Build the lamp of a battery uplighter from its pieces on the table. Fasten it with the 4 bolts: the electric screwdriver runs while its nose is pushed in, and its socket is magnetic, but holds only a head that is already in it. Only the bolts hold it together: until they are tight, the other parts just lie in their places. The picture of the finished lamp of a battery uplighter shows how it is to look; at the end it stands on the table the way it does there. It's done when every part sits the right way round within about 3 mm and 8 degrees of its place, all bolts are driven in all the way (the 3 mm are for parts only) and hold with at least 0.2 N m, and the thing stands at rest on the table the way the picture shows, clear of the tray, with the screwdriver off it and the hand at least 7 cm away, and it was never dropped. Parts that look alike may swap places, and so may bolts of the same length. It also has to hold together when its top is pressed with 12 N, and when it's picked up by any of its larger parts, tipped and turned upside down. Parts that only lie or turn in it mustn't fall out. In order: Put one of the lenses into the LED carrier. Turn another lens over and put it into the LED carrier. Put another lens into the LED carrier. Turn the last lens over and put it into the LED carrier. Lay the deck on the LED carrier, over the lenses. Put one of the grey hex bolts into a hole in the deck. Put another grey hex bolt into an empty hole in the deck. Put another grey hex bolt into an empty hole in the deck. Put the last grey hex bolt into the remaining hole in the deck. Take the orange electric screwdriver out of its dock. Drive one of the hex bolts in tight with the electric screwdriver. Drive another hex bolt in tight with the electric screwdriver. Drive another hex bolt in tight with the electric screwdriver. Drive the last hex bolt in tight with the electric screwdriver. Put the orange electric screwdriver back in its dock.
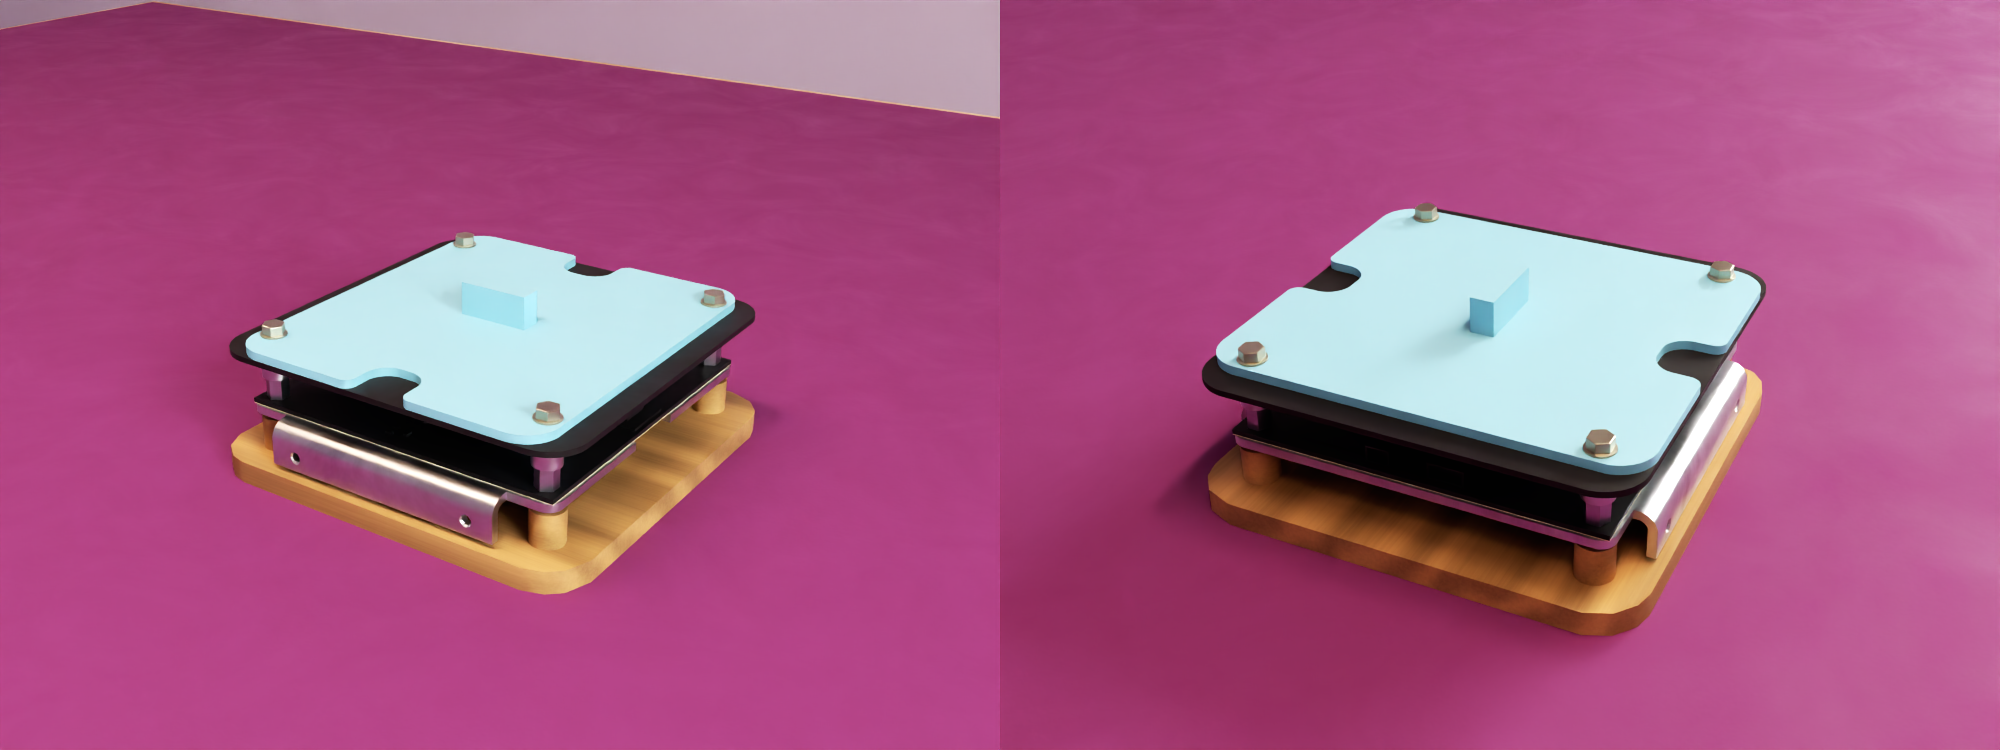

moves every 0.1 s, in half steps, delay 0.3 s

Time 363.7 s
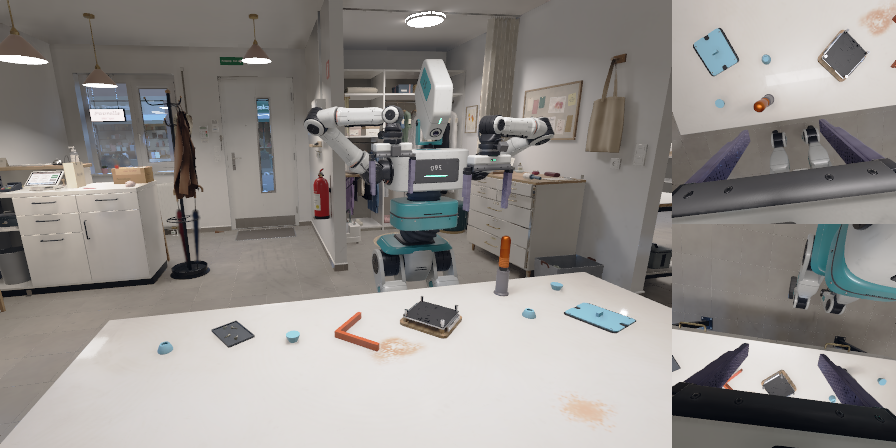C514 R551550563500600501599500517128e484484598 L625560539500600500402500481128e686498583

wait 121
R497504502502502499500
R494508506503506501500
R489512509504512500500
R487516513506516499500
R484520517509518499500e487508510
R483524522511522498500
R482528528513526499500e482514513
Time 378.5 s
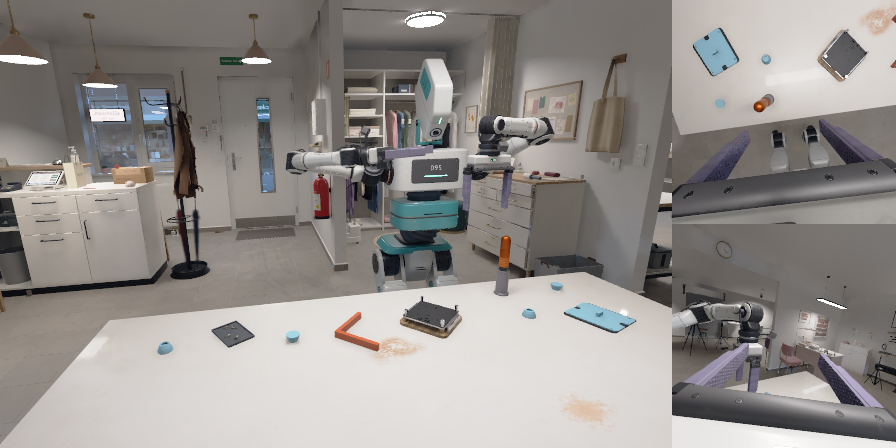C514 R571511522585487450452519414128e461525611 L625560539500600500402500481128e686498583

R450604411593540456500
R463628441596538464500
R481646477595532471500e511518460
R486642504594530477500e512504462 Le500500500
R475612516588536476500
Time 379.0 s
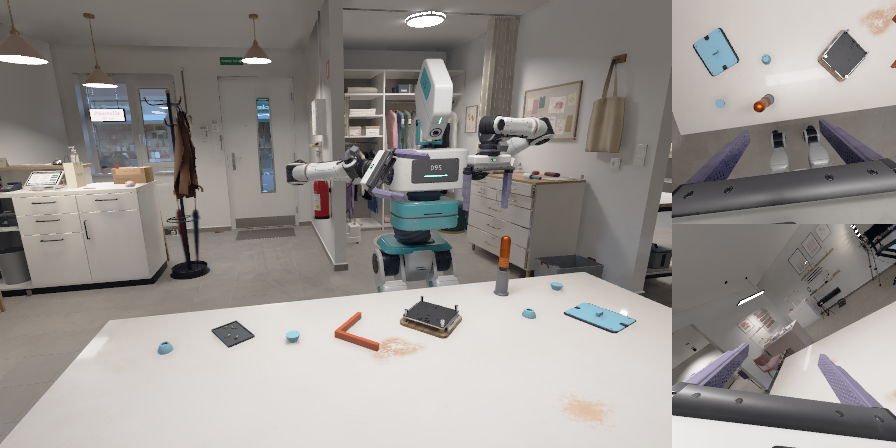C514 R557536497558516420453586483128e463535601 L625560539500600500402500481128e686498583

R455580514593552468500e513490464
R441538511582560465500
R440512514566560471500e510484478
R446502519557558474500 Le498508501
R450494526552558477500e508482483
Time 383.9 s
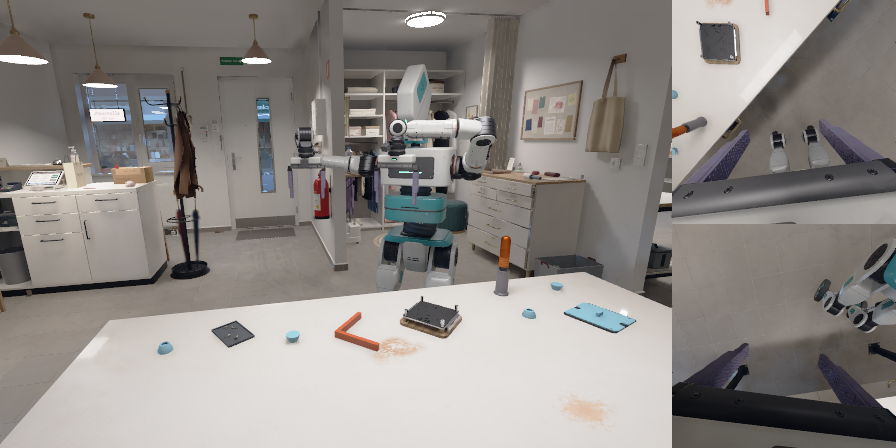C514 R468563633500600501599501484128e462523702 L555560572500600499412500547128e629497569

R492500547500510500500 L468500520500510500500 B549497436
R498500539500510500500 L475502516500508500500 B553497430
R500500531 L480500513500506500500 B556496427
R501500521502504499500 L486500511498504501500 B556496427
R501500509502502499500 B553496430
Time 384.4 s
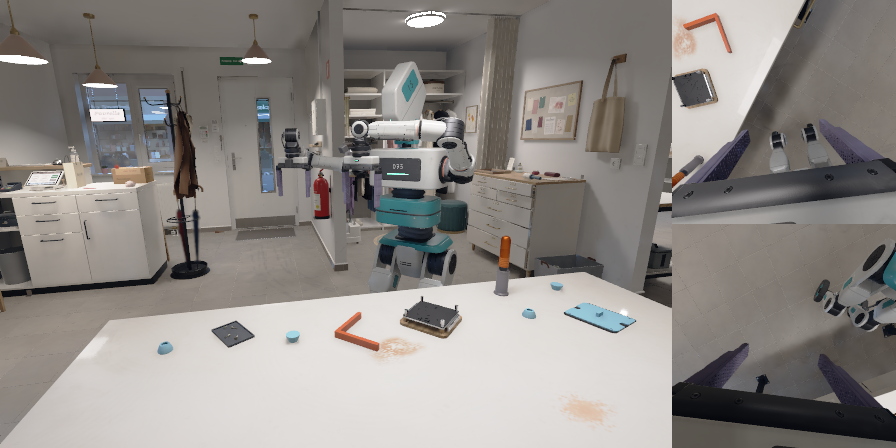C514 R449564652500600500590500455128e462527719 L514560568500600500430500571128e585498548

R499500498 L502500499500500500500 B549497436
R497500488500496500500 L509498492500498500500 B542498445
R493500474500494500500 L514500484500494500500 B533499456
R491500463500492500500 L519498477500492500500 B524499469
R490498457500490500500 L524498471501490502500 B513499483
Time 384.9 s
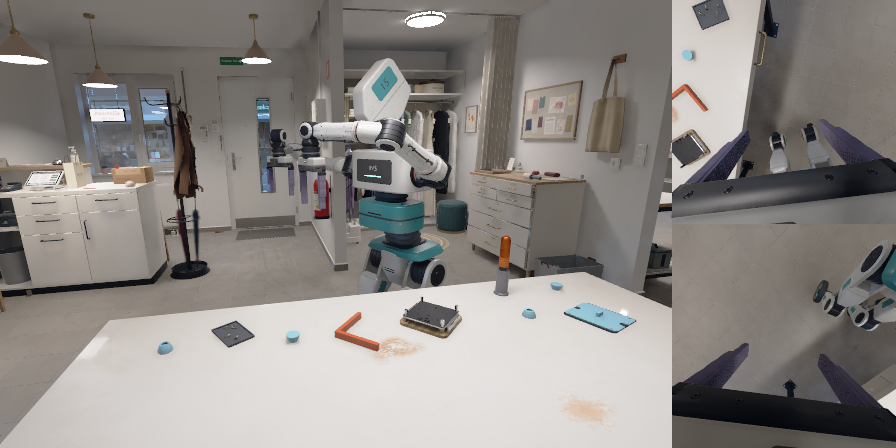C514 R432564668501600500575500434128e463528730 L473560570501600500451500587128e537498532

R486498450500488500500 L526500465501488502500 B504500496
R489498448501488502500 L527498464500488500500 B502500507
R492498449501490502500e477480467 L527498467500490500500 B504500516
R490502454500490500500 L522502470500490500500 B508500524
R492500460498492501500 L519502474499492498500e524496485 B511501531
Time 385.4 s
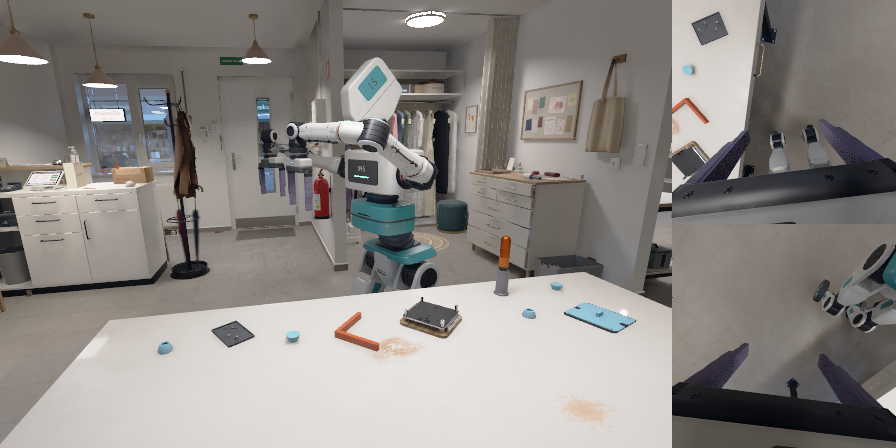C514 R425564659501600500578500437128e454524722 L470560563500600500447500585128e533498523

R494500464498492501500 L520500478499492498500 B513501539
R496500467500494500500 L519500481500492500500 B515501547
R498500466500494500500 L519500481500494500500 B518501554
R499500468500492500500 L517500482500494500500 B520501560
R501500471500494500500 L517500485502494499500 B521501565
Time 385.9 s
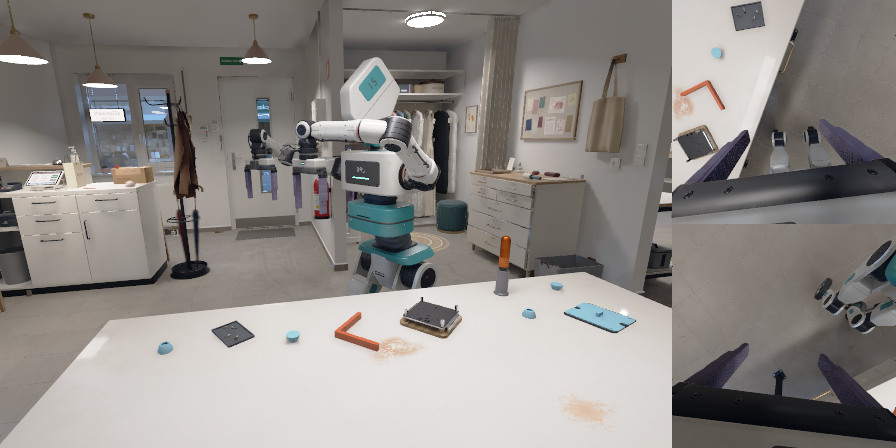C514 R417564627501600500589500455128e435520696 L482560543500600500430500572128e550498513

R504500476500496500500 L517500489502494499500 B522501570
R503500479498496501500 L516500492500494500500 B523501574
R505500481498496501500 L515500493 B525502577
R507500484500496500500 L513500494499498498500 B526502580
R506500487500496500500 L511500495 B526502581
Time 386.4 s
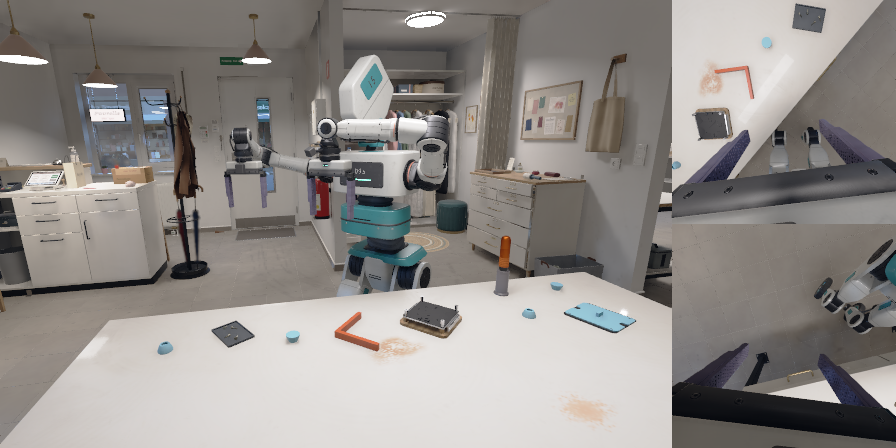C514 R415564577501600501599499484128e413519649 L502560517500600500412500547128e576498506

R504500491 L508500497500498500500 B525502581
R502498496 B525502581
B526502580
R498500501 B525502578
R496500505 L496500500 B524502575
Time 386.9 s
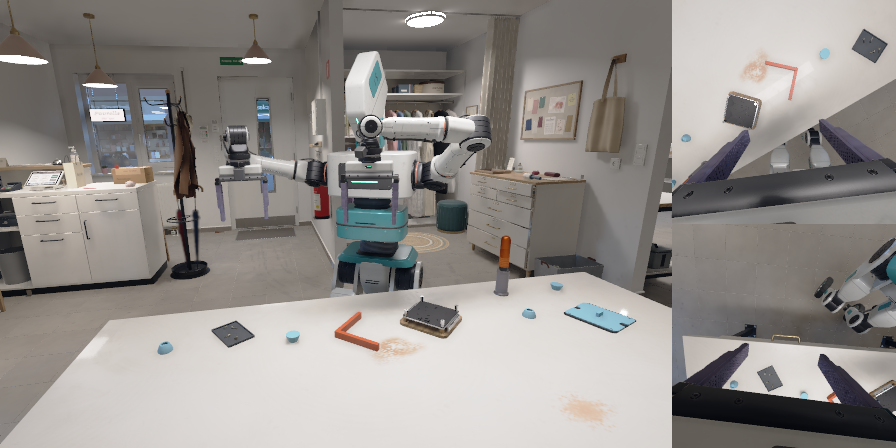C514 R430564524501600501599499517128e405518592 L532560495500600500401500516128e605499508

R494500509498502501500 L491500501500502500500 B522501571
R490498511498504501500 L488500500500504500500 B521501566
R486500511500504500500 L485500498500504500500 B519501561
R485500514500504500500 L485500498500504500500 B518501555
R482500516500504500500 L483500496500504500500 B516501548
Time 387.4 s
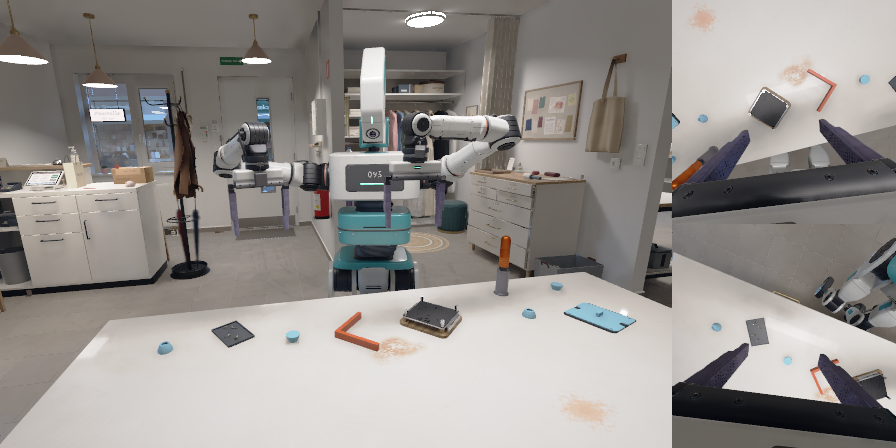C514 R453564485500600500590500543128e411519544 L559560485500600500401500489128e626499517

R477500516500506500500 L479500497500506500500 B513501541
R476500518500506500500 L477500493500506500500 B510500533
R474498519500506500500 L475498494499506498500e476492491 B508500525
R471500518500508500500 L472498494499508498500 B506500517
R469502519500508500500 L473498491500508500500 B503500509
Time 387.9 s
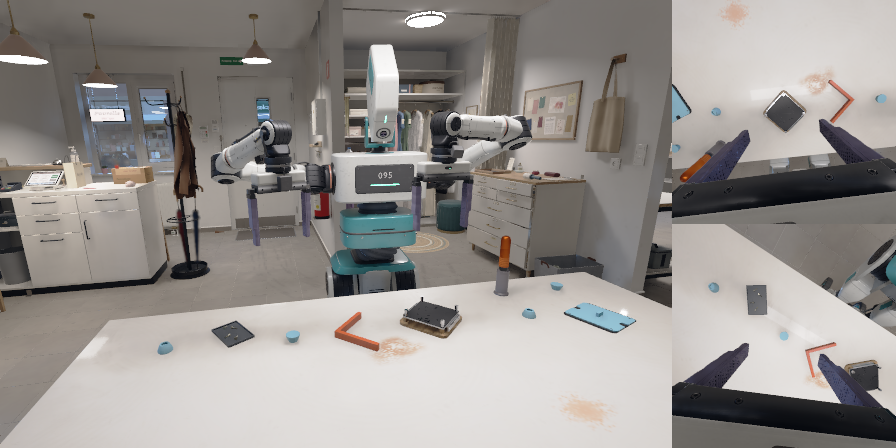C514 R468564468500600501584500554128e418520519 L573560480500600500403500477128e634499523

R471500518500508500500 L476500491500508500500
R475498516500506500500 L477500493500506500500
R484500512500504500500 L483500496
R493500507 L492500498500502500500
R497500502
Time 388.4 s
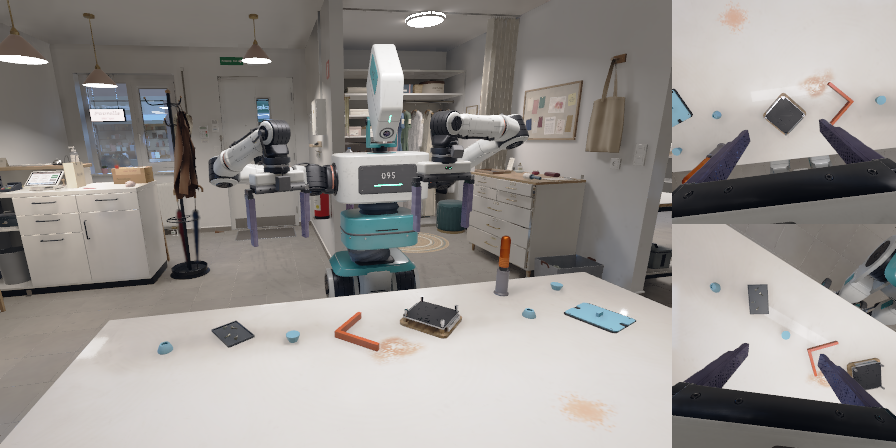C514 R464564469500600500586500551128e415523520 L570560478500600500402501480128e630498521

hold
hold
hold
hold
hold
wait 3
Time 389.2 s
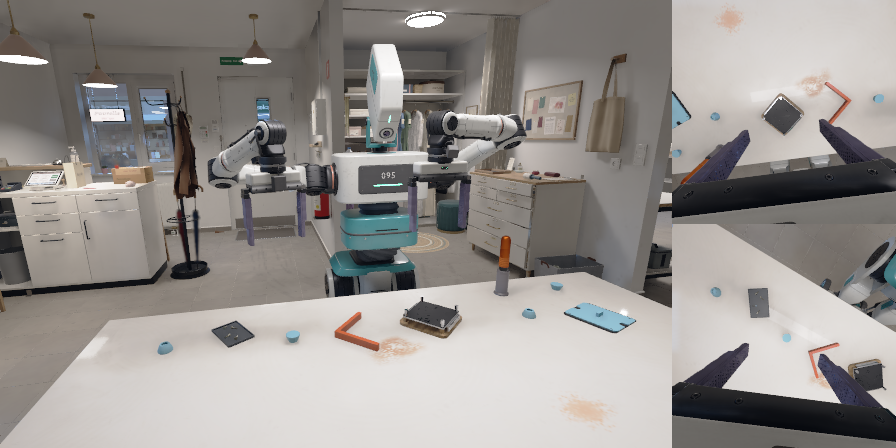C514 R463564469500600501587500550128e415523521 L569560477500600500402501481128e629498520

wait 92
R494504499500500500496 L508504505500498500500
R480514494500498500500 L523512511500496500500
R459528490500498500489 L543518520500490500493
R437542490500496500500 L557524528500486500500
R423550486500494500491 L570530534500484500488
R416556486500494500500 L580536538500482500500
R413558486498496501492 L585536539502482499495e571518554
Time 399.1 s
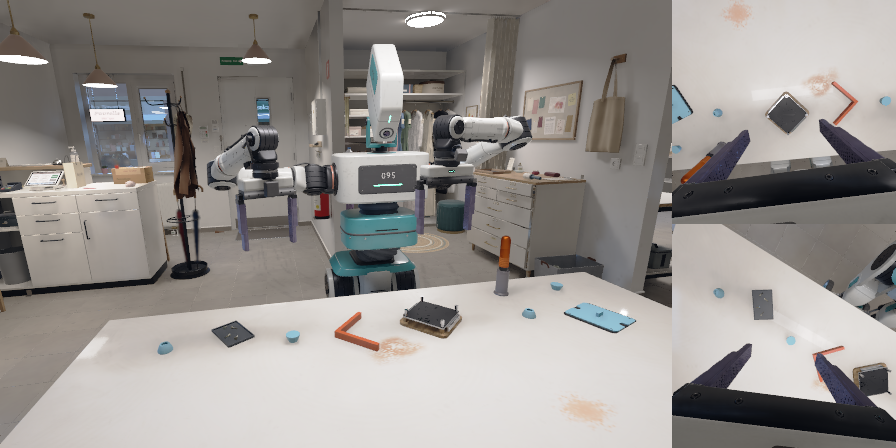C514 R454570468500600501586500552117e412526525 L577564481500600500403500475128e638500525

R412556487498496501500 L588534539502482499500
R413556488498494501491 L588532539502480499495
R415560489498494501500 L588534539502480499500
R418562490500494500492 L589536541500482500495e560530574
R416562491501494502500 L590540546500482500500
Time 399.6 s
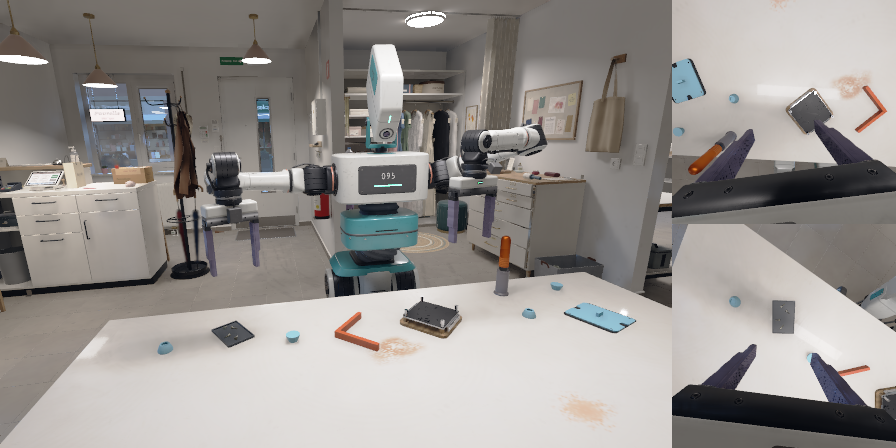C514 R431585464501600501583499556091e408532534 L600573492500600500409500458106e658506540

R415560489499494503491 L591542547502480499495
R415558484498494501500 L593544551502480499500
R414556483498496501492 L590542550502482499494
R417556483498496501500 L588538547502482499500
R422560485498494501496 L586536543502482499495
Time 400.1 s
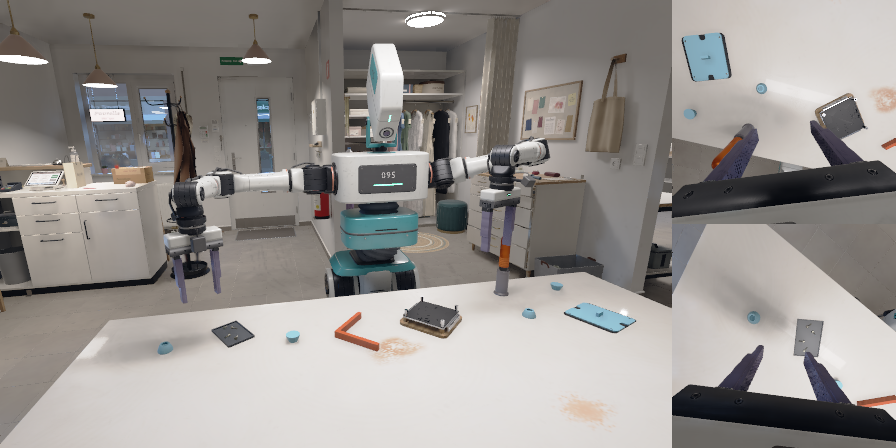C514 R408602461501600502579498561074e407534535 L625584505500600500419499442096e673518563

R435562482 L587538542501480497500
R449556482497496502500 L588540544501480497495
R468544487e514504473 L588538544502480499500
R482528494 L586536543500482500495e492540571
R493514497e503500493 L581538544499482498500
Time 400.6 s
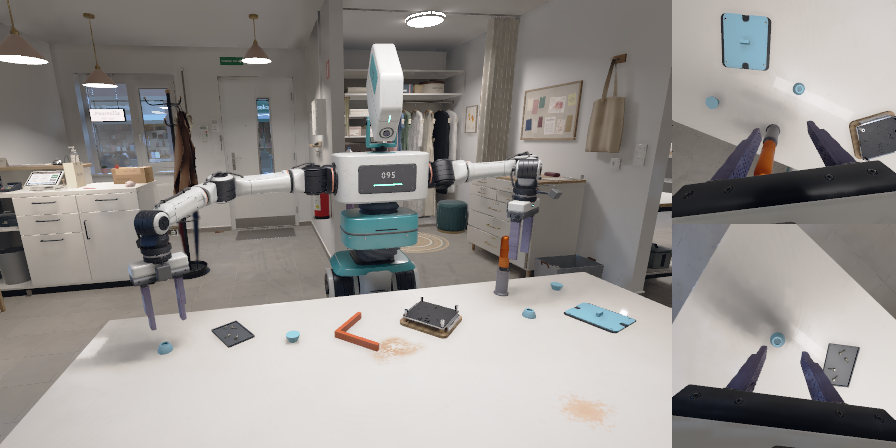C514 R388618457501600501576499564063e411537527 L649595518500600500430500428080e677532587

L581538544501480497495e486542558
Re501492497 L585534539501480497500
L587538538502482499495e487532539
R502498499500500500500e501492497 L584536537499482498500
L580544538500482500497e489524528
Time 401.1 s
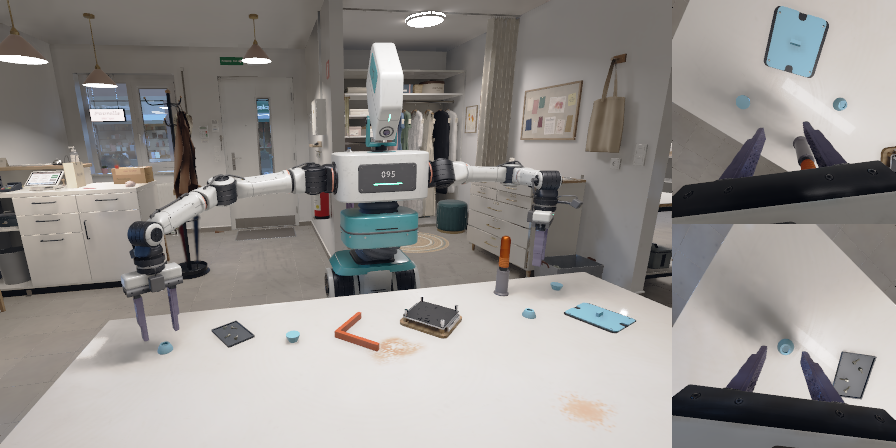C514 R386622456500600500576500565063e412538525 L672606530499600500445500417070e674540604

Re501496497 L573548535501482497500
L557550531501484497500e494510513
L533538519499490498500
L515528509500494500500
L506512501
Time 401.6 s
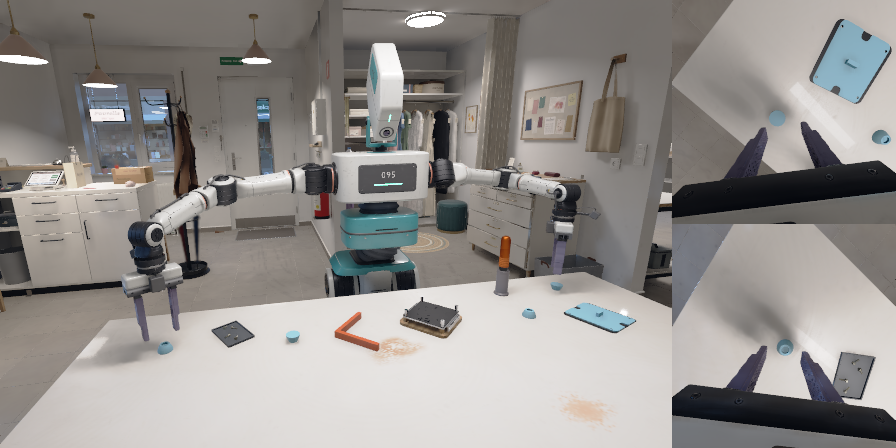C514 R386622456500600500576500565063e412537525 L692618539499600500459500409062e671544611

hold
hold
hold
hold
hold
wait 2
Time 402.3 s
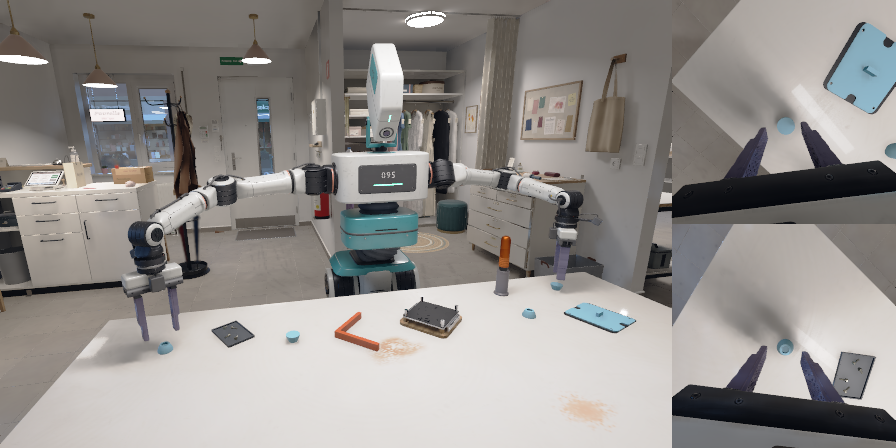C514 R386622456500600500576500565063e412538525 L694621540499600500461500408062e671544611

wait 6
L500502500500500500494
L499512498
L496526498
L496534498500500500494
L497536499
L497532499500500500497
L499526498
L499516498
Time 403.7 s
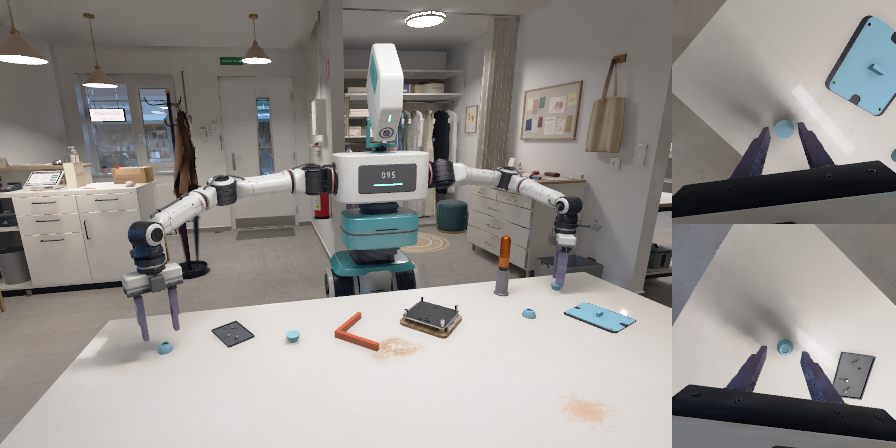C514 R386622456500600500576500565063e412538525 L693628540499600500461500408051e672543609

hold
hold
L500500500499500498494
hold
L500500500500500500494
